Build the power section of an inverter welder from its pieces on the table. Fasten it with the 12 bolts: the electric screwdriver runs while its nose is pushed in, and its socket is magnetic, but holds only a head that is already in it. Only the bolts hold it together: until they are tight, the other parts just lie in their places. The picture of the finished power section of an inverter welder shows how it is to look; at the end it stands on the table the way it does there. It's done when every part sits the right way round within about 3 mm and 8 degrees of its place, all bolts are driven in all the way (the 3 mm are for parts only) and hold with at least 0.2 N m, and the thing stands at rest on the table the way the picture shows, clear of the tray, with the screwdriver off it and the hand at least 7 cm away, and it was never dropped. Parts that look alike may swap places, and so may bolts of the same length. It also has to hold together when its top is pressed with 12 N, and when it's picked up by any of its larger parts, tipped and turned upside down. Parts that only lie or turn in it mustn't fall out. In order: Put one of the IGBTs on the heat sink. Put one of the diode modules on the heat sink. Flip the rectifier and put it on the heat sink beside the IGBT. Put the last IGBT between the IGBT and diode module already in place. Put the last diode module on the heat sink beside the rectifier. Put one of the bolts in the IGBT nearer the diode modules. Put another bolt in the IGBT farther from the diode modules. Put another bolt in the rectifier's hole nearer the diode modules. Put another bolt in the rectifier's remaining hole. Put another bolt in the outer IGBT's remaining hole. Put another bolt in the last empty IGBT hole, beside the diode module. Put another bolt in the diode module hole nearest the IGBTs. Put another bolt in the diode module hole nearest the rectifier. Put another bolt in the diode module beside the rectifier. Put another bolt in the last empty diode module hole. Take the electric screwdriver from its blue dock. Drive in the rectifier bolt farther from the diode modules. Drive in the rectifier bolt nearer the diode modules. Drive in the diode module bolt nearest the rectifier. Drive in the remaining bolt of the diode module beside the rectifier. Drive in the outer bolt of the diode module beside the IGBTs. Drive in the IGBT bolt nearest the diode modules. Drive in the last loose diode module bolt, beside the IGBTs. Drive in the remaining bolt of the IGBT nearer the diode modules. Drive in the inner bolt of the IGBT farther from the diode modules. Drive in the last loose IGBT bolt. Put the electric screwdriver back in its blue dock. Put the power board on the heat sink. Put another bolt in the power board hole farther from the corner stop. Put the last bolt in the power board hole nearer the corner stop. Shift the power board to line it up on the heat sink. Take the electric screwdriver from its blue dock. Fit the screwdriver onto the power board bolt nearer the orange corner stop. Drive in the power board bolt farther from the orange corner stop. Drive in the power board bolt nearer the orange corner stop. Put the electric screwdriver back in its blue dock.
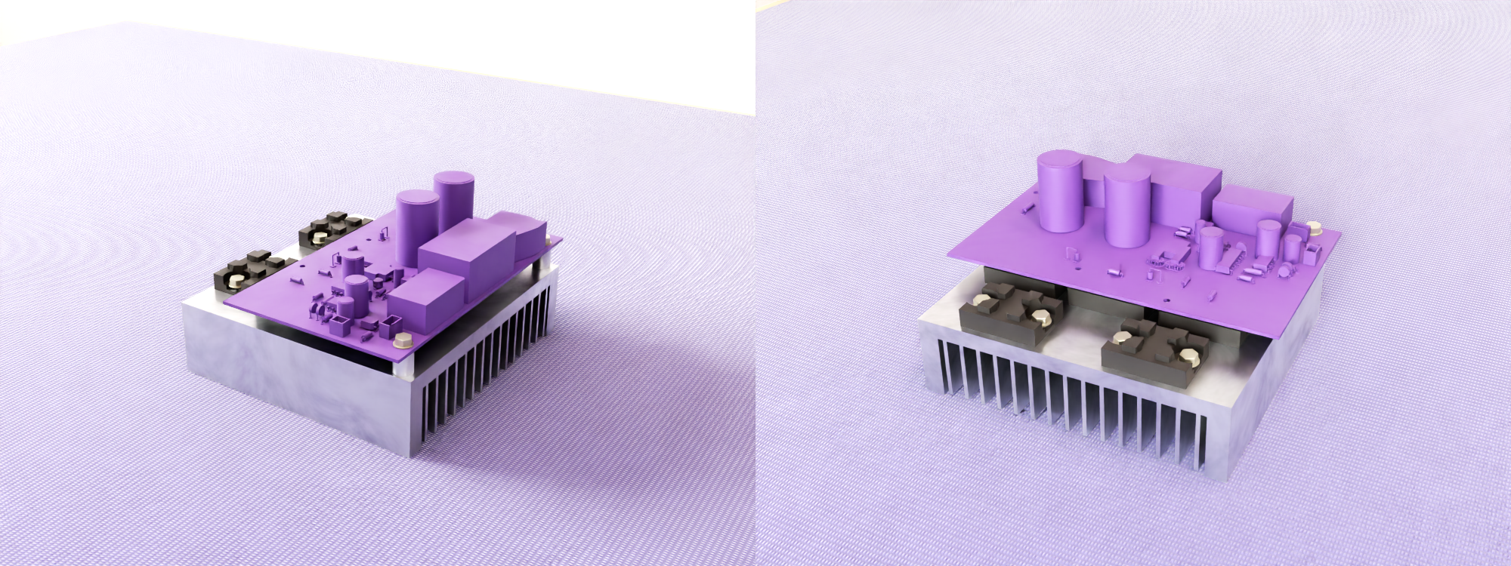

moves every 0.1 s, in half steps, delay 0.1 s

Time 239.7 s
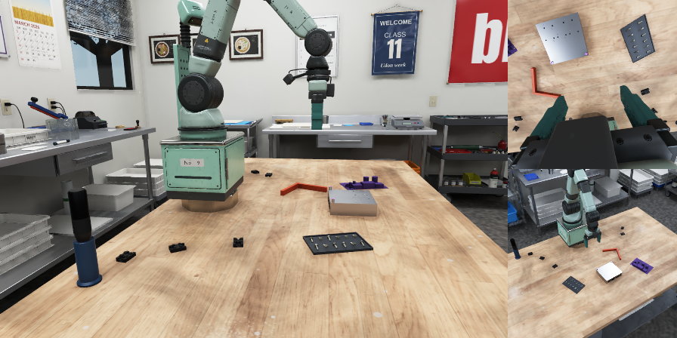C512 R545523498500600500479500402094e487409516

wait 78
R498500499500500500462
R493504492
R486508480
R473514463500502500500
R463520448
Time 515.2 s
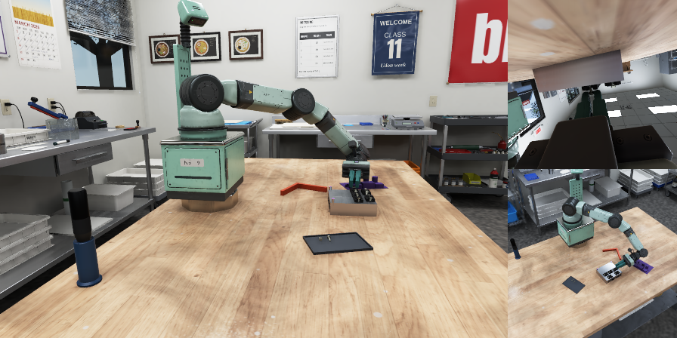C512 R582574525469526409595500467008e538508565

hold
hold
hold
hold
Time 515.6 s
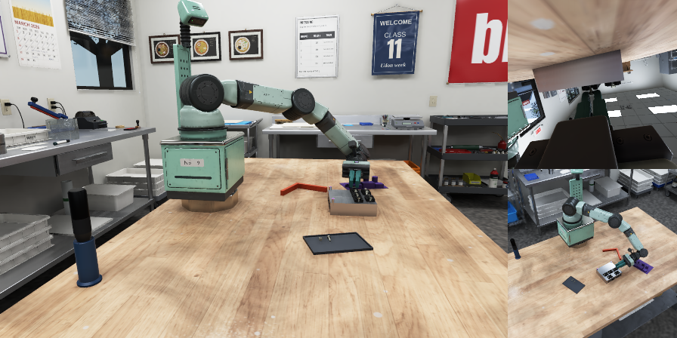C512 R582574525469526409595500467008e538508565

hold
hold
hold
hold
hold
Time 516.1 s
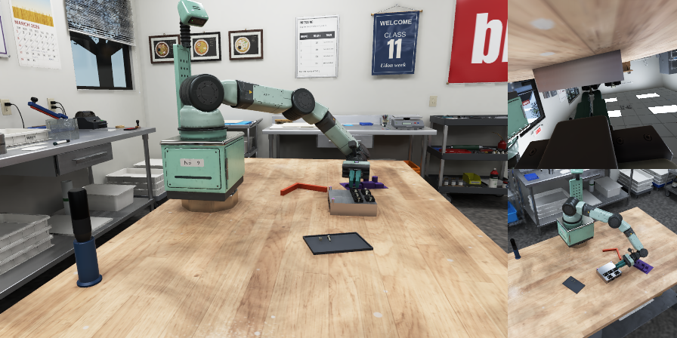C512 R582574525469526409595500467008e538508565

hold
hold
hold
hold
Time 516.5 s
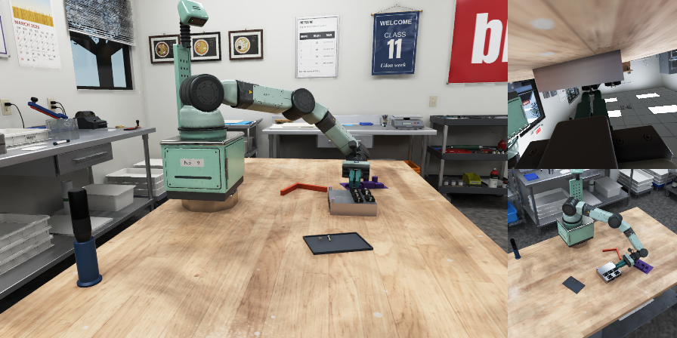C512 R582574525469526409595500467008e538508565

hold
hold
hold
hold
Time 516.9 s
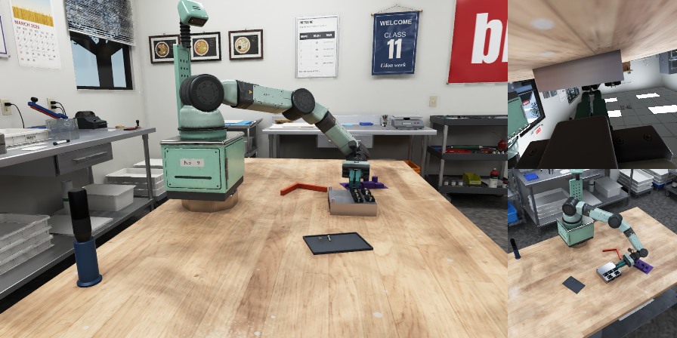C512 R582574525469526409595500467008e538508565

R500500500500500500514
R500500500500500500504
hold
R500498500
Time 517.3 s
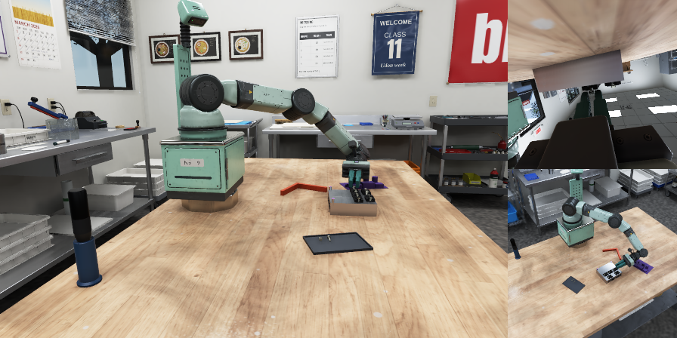C512 R582574525469526409595500467018e538508565

R500492500
R500486500
R500478500
R491474495505504499500
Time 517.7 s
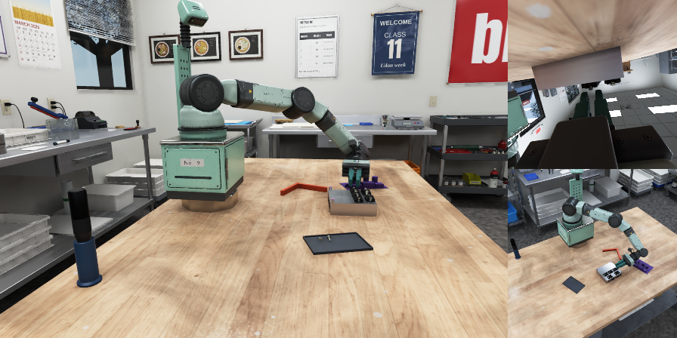C512 R582573525469526409595500467012e538506565

R480472486515508495540
R461474475525514489540
R444476465537522484540
R429482459545528478528
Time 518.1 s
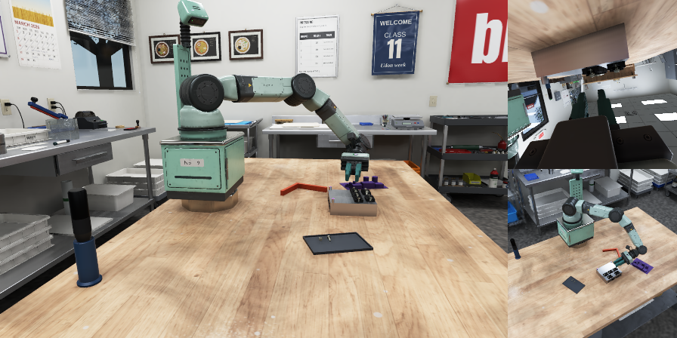C512 R578567523465536413593499463027e539491565

R420486454551534472500
R417486452552536466500
R418486450551536465500
R420486447545536466500
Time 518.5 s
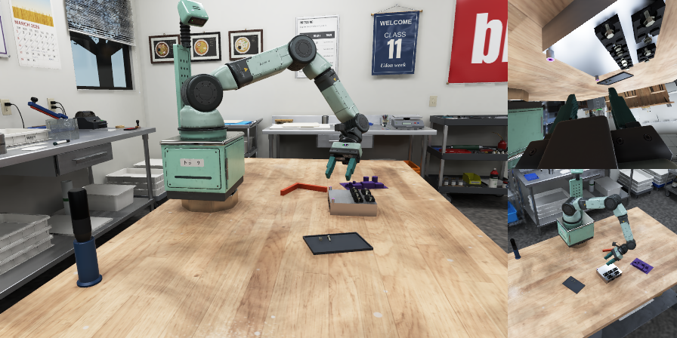C512 R565565515459564435584499446055e537460552

R423486442537538468500
R426482432530540469500
R434480430524540470500
R439478426520538473500
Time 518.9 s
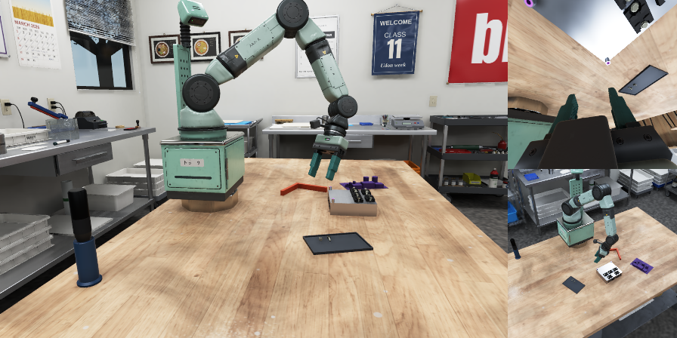C512 R547561501467590471565499424055e528438531

R439478421517538475500
R440482424512536479500
R436482419508536482500
R433482420505534487500
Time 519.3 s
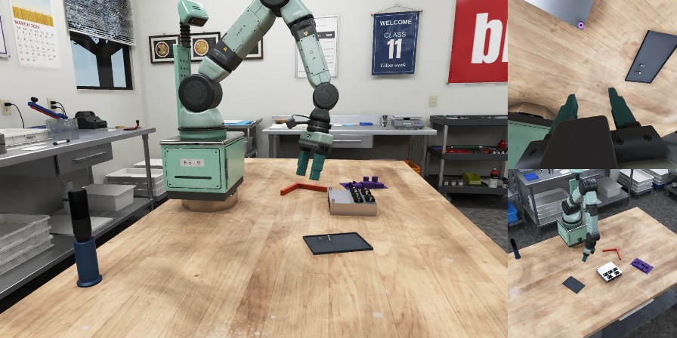C512 R534557485478597490542500409055e517427511

R431482419503534490500
R432482422502532492500
R434482423501530491500
R427484426500530493500
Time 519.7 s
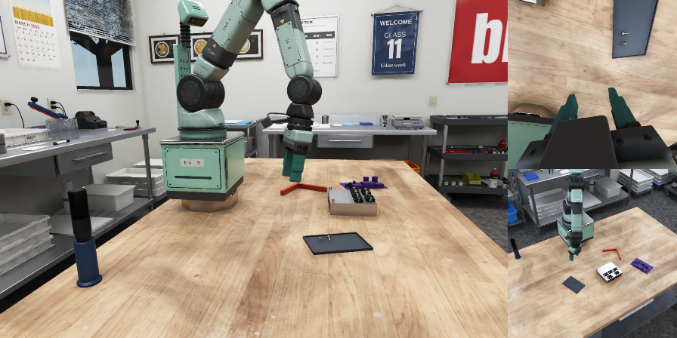C512 R521554469485599497519500402055e505422497

R422484427501532494500
R417484436500532496500
R412484444499532497500
R406482450500532500500
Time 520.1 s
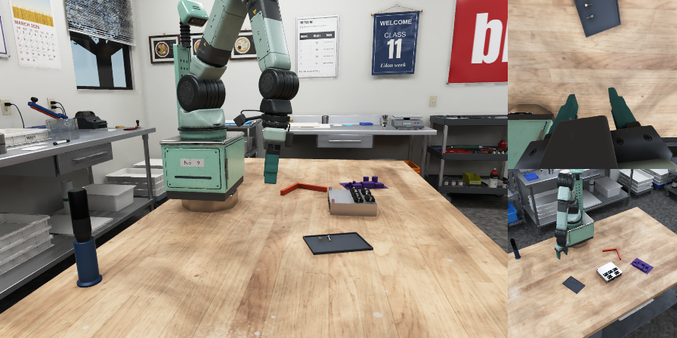C512 R505550454490599500497500400055e493420487

R401484455500532500500
R396484456499532502500
R397486459499530502500e462496482
R397484459501532503500
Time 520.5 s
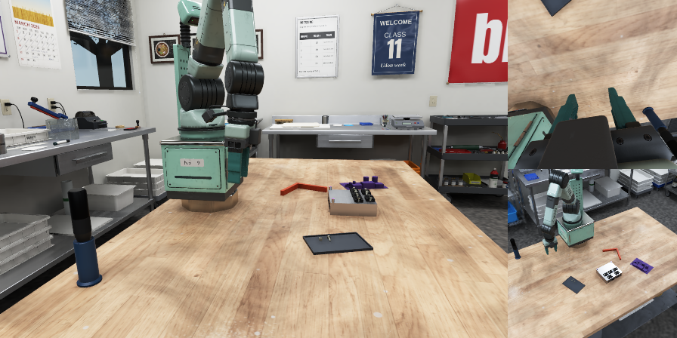C512 R485547445491600502475500403055e482417483

R401484459502534501500
R398482457500538500500
R398482460499538502500
R398482460499538502500
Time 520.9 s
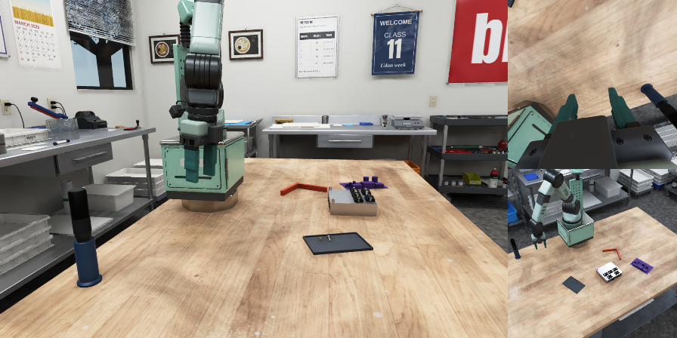C512 R465543436491599505452500412055e474418479

R401484459500538500500
R406484455498538499500
R407484449498538499500
R410486443495538497500
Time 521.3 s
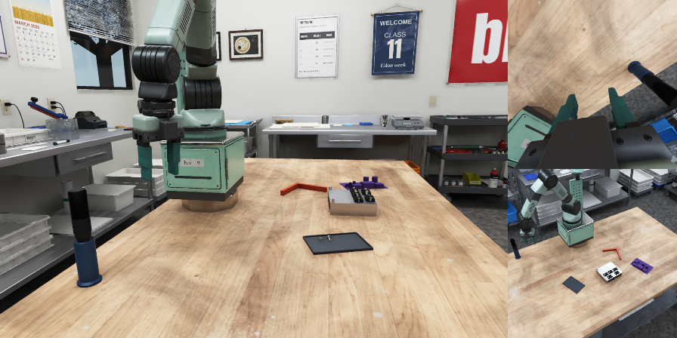C512 R444540427493599507430500429055e466419473

R412490440493538496500
R417490440493536496500
R419490440493534496500
R429494447492530498500
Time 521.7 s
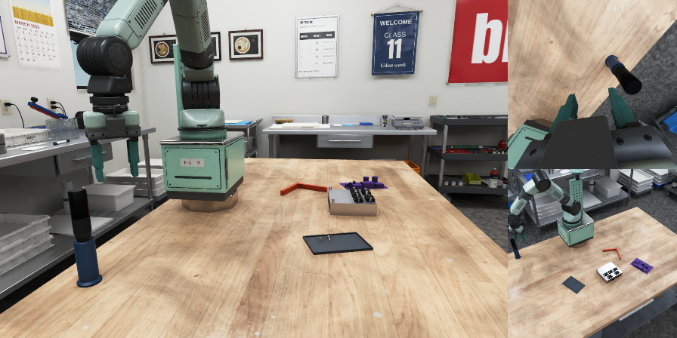C512 R426537415497600505413500450055e457425466

R442500457492524498500
R460504470494516499500
R476506482496508500500
R491506492498504499500
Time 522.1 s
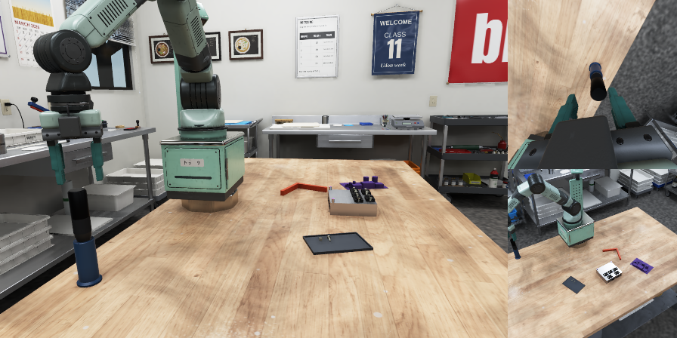C512 R414537406500600501406500466055e451430460

R497502498500502500500
hold
hold
hold
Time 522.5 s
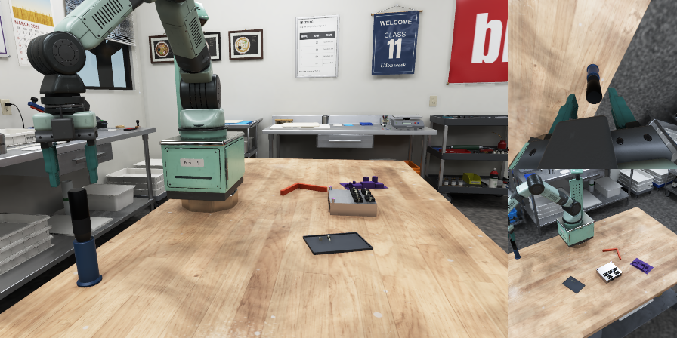C512 R413537405500600500405500468055e450431459

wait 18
R498502503
R496508507
R494516510
R495524513
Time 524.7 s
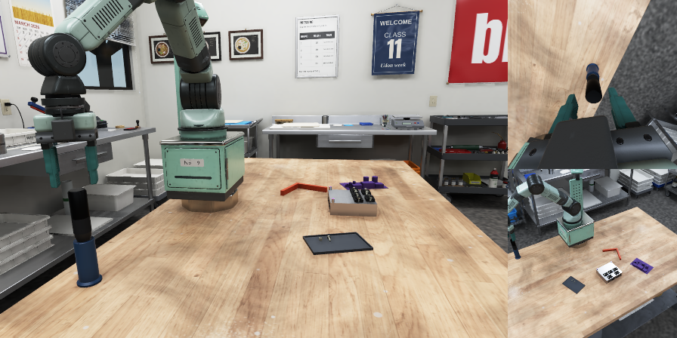C512 R412538406500600500405500468055e450431459

R497534510
R498544503
R500556500
R503564499
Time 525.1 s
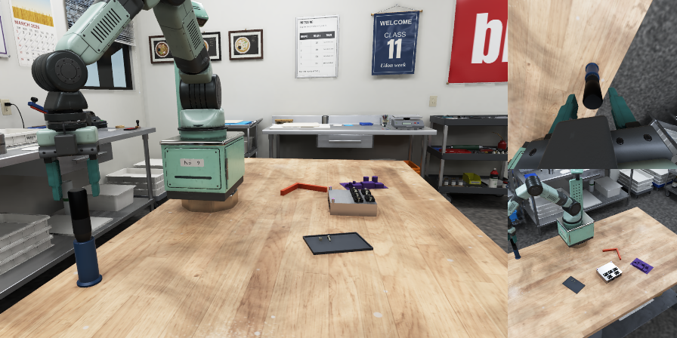C512 R411546407500600500405500468055e448433457

R502564501
R502558501
R500542500
R500526500
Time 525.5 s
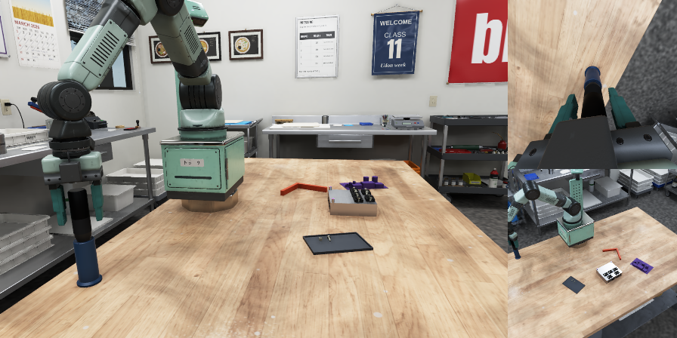C512 R412558407500600500405500468055e446439452

R500512500
hold
R500500500500500500460
R500500500500500500460
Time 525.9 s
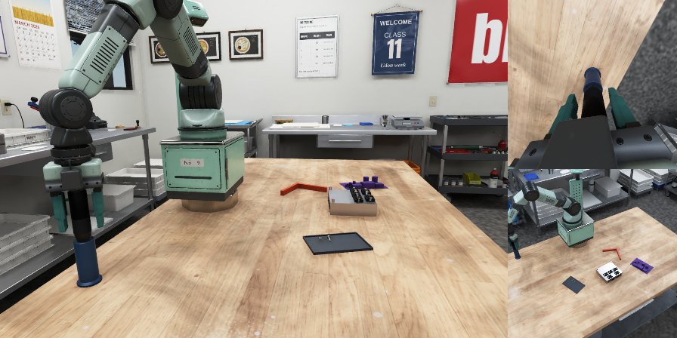C512 R412561407500600500405500468055e445441451

R500500500500500500460
R500500500500500500460
R502500501500500500467
hold
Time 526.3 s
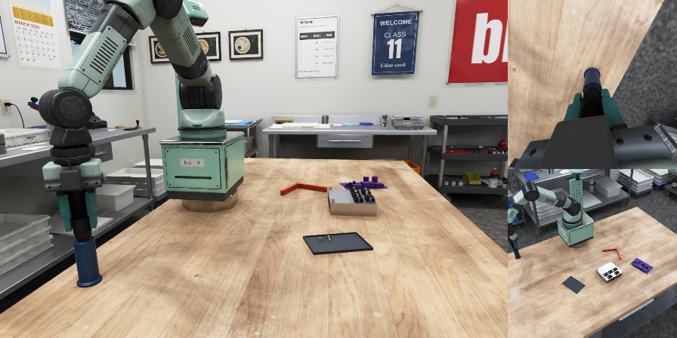C512 R412561407500600500405500468033e445441451

hold
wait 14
R502494501
R500484500
R500470500
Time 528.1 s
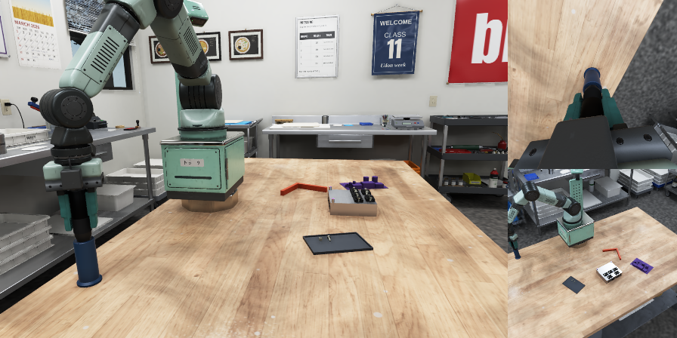C512 R412560407499600500405499468033e445441451

R500454500
R500440500
R500430500
R498424499
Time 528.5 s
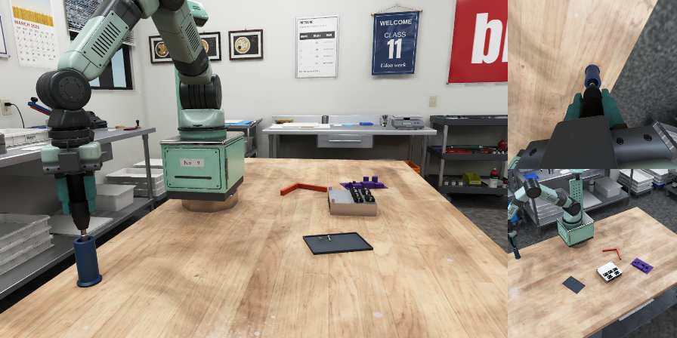C512 R412551408500600500405500468033e447437454

R500426500
R509432505500498500500
R522444510500496500500
R544458521500492500500
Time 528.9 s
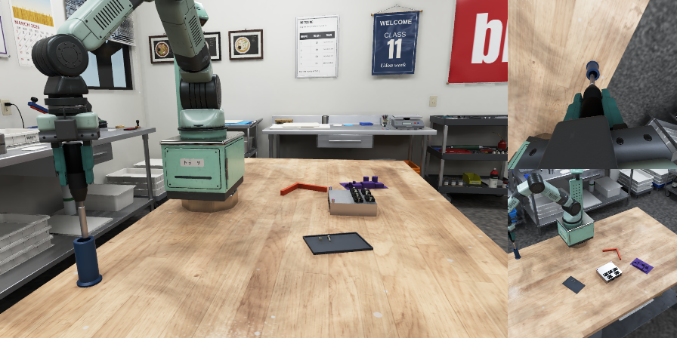C512 R413537408500600500406500467033e449429461

R562472533500490500500
R582484543500486500500
R592494549500484500500
R599498553501482498500
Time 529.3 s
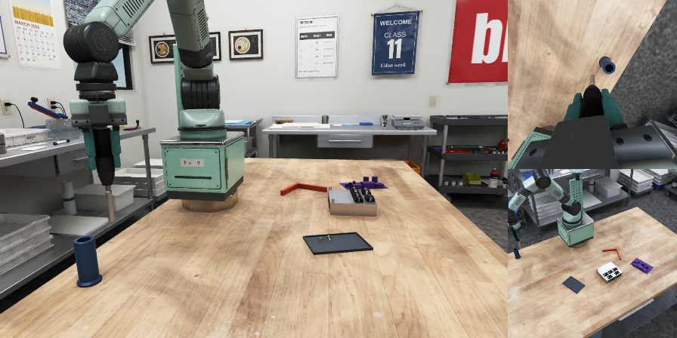C512 R424532414499600499408499461033e456422469

R601498554501482498500
R600500551500482500500
R600502546500482500500
R601500545502482501500
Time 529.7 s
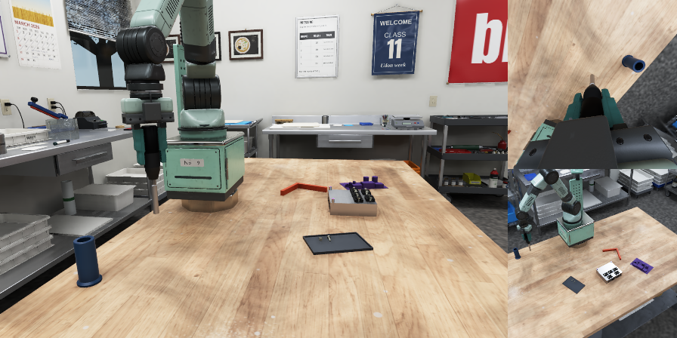C512 R446532426500600499414499448033e463415480

R601498545503482499500
R601498545501482498500
R603500546501484498500
R602498543500484500500
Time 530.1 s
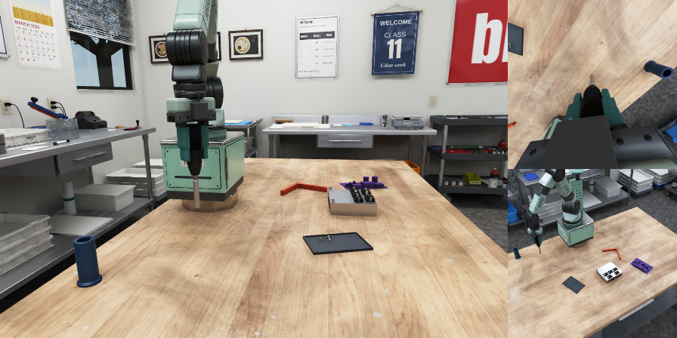C512 R465532434500600500421500439033e469412488

R604498544500482500500
R599500541500482500500
R600502539500484500500
R600502544501484498500
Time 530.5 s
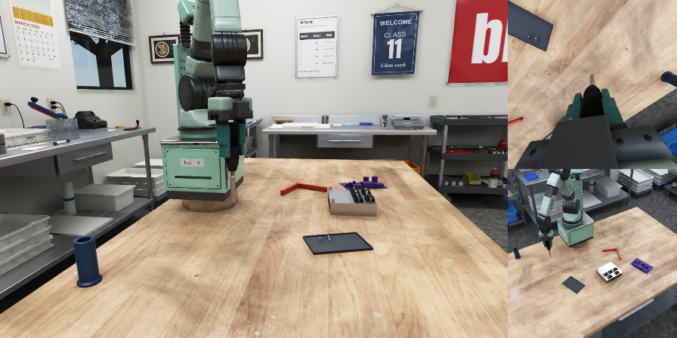C512 R488532444499600500430499429033e475411494

R598502550501484498500
R593504556500482500500
R589506558500482500500
R587506564501482498500
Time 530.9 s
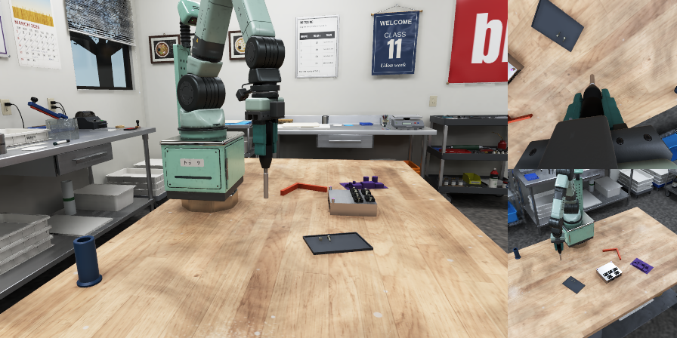C512 R507534455499600500439499421033e481411498

R588504567501484498500
R590504568500484500500
R590504564500482500500e544510528
R593506559500482500500
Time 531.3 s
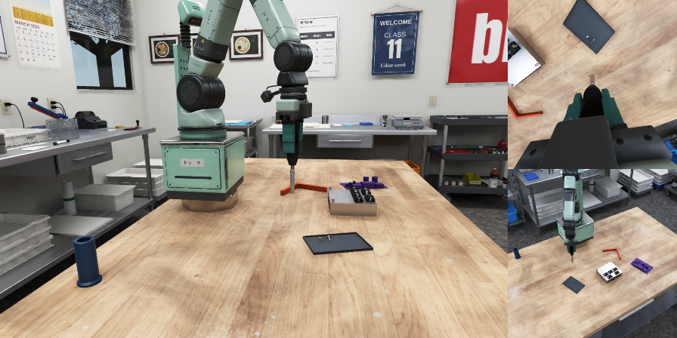C512 R525535468499600500448499414033e488412503

R597506556501482498500
R599508553501484498500
R600508551501484498500
R598508550500482500500
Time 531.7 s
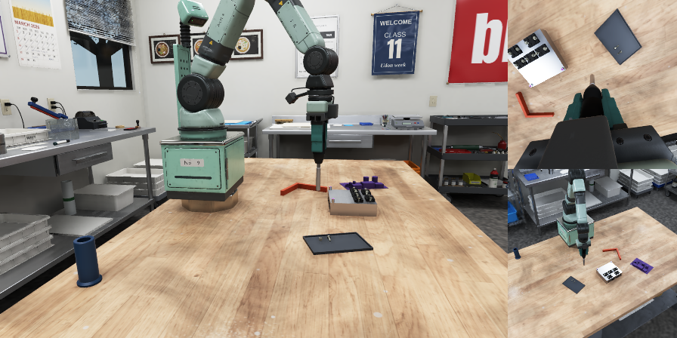C512 R545537480500600500459500409033e498415507

R596506551498482499500
R596506553500482500500
R596506553501484498500
R595508552501484498500
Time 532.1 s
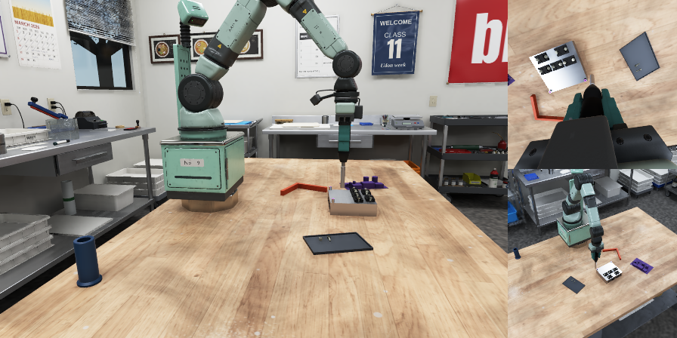C512 R565538490499600500471500404033e510421511

R589508549501484498500
R577512542500486500500
R561514531498488499500
R541514521
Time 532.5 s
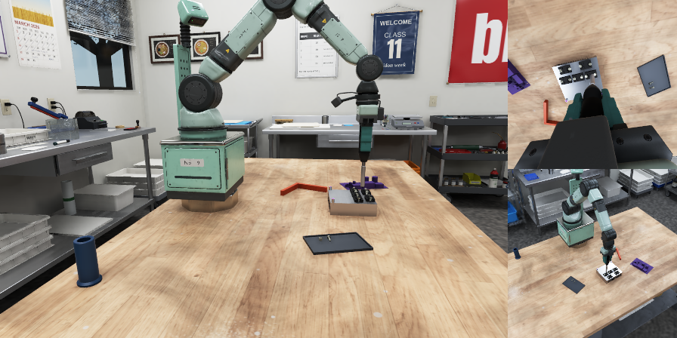C512 R582541500500600500481500402033e520429514

R524510511501496498500
R509506505
hold
hold
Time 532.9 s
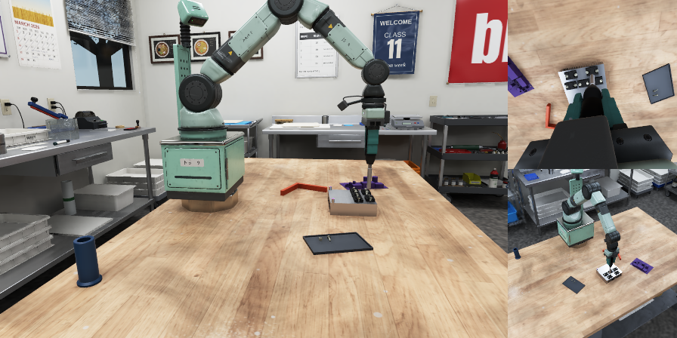C512 R586543502500600500484500401033e524433515

hold
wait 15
R500500496
R502504489
R501512482
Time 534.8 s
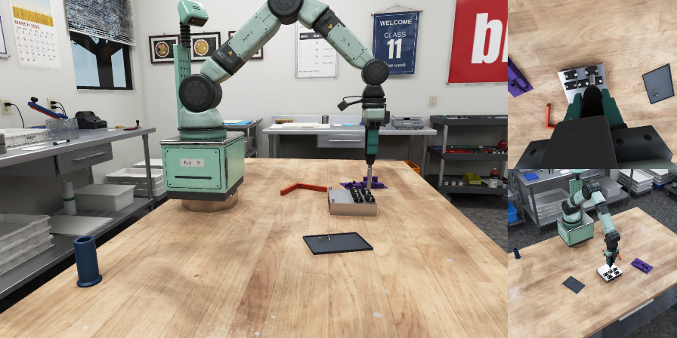C512 R586543502500600500484500401033e524433515

R502518480
R501518482
R501512491
R501508498
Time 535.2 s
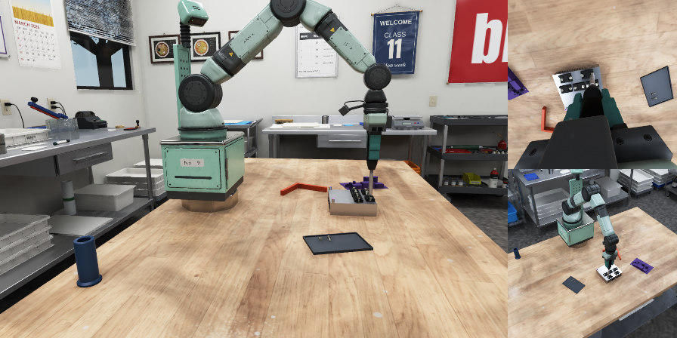C512 R587547498500600500484500401033e525435513

R500506500
R500506500
R500506500
R500506500
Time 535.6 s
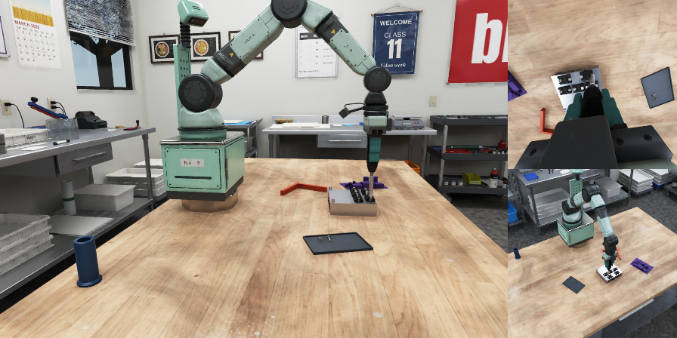C512 R587548498500600500484500401033e526436513

R500506500
R500506500
R499510502
hold
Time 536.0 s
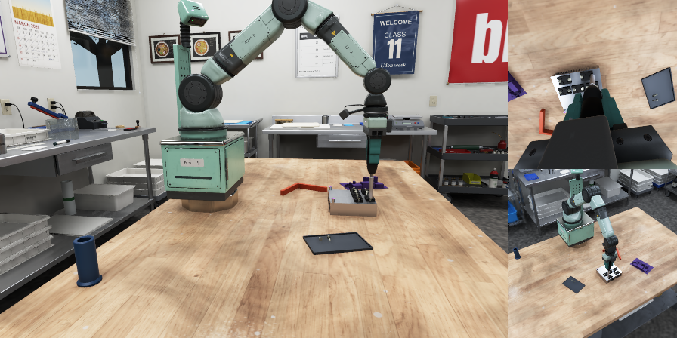C512 R587549498500600500484500401033e527437513

R500508500
R500506500
hold
hold
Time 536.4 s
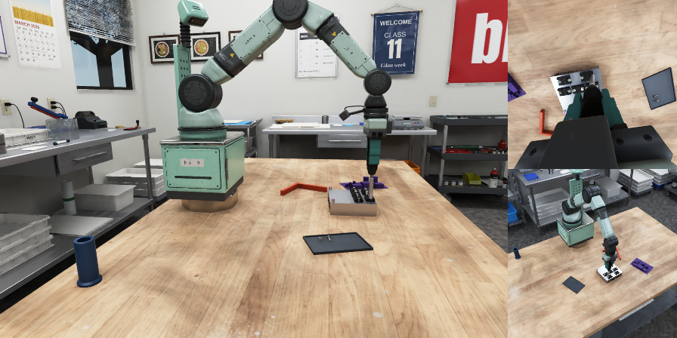C512 R587550498500600500484500401033e527437512

hold
hold
R500506500
R500508500
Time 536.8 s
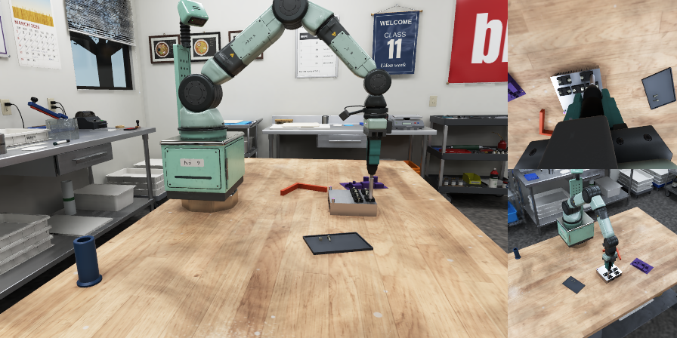C512 R587550498500600500484500401033e527437513

R500510500
R500510500
R500510500
R500510500
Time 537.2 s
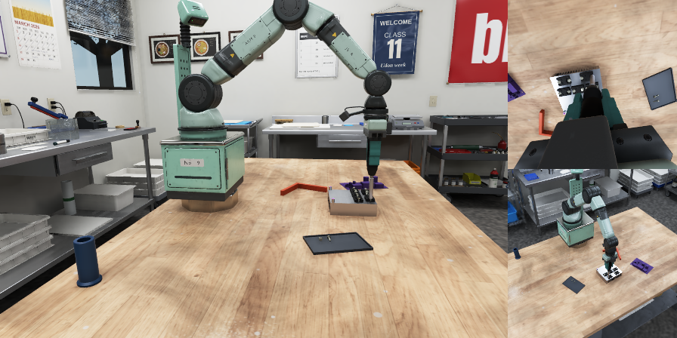C512 R587551498500600500484500401033e527438512

R499510502
R499512502
hold
R500512500500500500500
